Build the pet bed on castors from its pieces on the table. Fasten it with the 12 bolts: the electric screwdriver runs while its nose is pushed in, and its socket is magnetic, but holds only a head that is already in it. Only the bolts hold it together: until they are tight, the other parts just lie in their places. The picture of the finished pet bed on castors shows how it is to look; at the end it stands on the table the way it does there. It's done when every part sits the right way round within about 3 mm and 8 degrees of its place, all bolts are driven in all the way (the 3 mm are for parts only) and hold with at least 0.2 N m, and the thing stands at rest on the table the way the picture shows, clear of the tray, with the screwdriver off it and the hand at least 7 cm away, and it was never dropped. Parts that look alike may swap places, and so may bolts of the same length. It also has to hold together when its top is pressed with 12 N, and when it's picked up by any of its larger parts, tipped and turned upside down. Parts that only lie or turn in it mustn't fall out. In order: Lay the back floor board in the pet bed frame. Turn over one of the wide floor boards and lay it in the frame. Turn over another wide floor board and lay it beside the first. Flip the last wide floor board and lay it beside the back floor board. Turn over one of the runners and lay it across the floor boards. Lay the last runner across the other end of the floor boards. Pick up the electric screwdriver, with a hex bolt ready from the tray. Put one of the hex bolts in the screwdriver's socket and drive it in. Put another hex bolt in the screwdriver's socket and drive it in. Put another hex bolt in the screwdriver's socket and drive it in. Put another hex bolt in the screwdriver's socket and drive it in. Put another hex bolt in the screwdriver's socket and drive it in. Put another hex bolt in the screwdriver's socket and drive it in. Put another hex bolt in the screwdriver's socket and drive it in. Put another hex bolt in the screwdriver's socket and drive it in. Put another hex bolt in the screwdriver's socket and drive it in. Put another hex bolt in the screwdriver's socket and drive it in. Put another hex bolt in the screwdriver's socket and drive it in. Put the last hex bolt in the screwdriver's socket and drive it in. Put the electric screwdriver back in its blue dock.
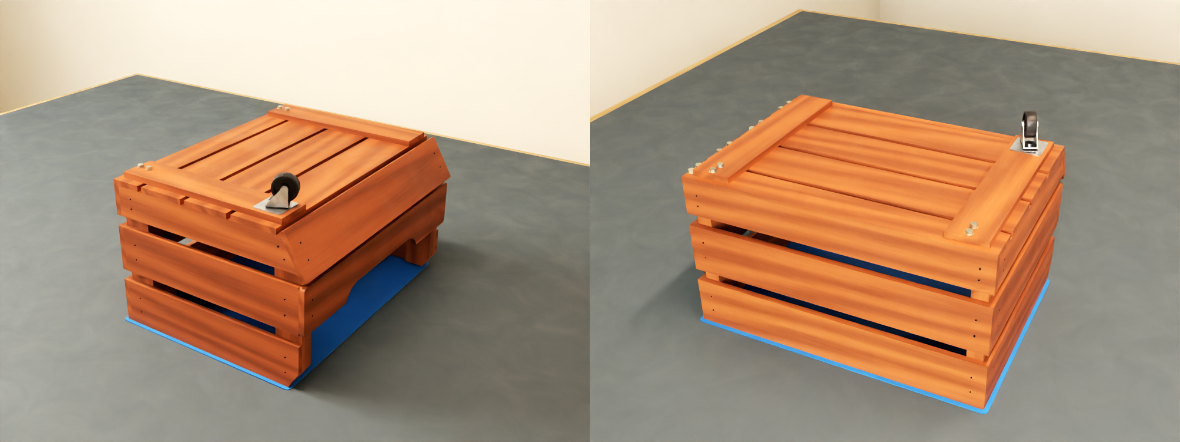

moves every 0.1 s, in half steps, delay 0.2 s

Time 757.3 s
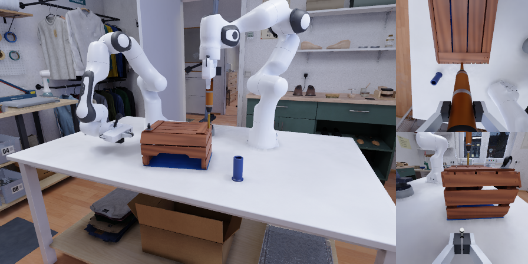C517 R411593545597511478477500403002e382475595 L511529513497600500517501599031e613454574

L500508500
hold
hold
L502508500
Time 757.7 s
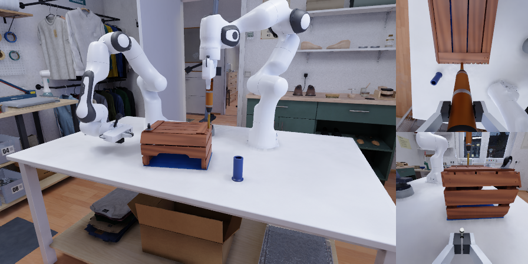C517 R411593545597511478477500403002e382475595 L510529513497600500517501599031e612454574

hold
hold
hold
hold
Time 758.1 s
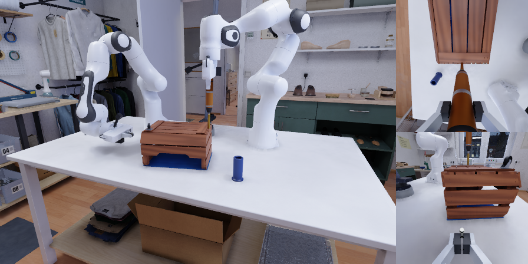C517 R411593545597511478477500403002e382475595 L510529513497600500517501599031e612454574

hold
hold
L502508502
hold
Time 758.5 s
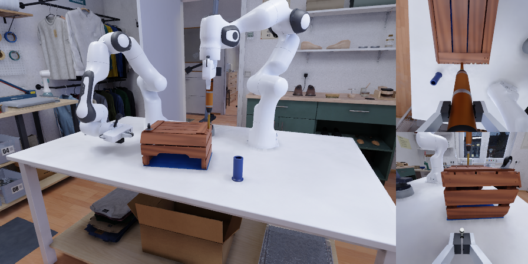C517 R411593545597511478477500403002e382475595 L510529513497600500516501599031e612454574

hold
hold
hold
hold
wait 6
